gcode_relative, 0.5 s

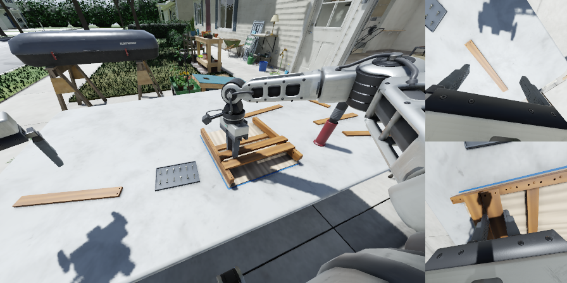R 452 -224 67, -12 -1 -99, 99 3 -12, 32. L 420 279 182, 0 0 -100, -50 87 0, 110. Base. Head -20 40. Camera 120 -29 426, 72 -26 -64, -34 -94 0

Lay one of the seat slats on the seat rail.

T1 G91 G1 X0.0 Y-0.1 Z-3.1 A0.0 B0.0 C0.0 S22.4
